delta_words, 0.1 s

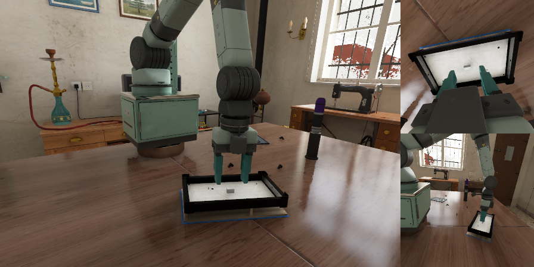R 80 238 466, 0 100 0, -99 0 -12, 56. Camera 307, 0 27 96, 100 -2 0

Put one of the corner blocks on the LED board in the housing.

R right 1 up 8 away 10 ccw 2
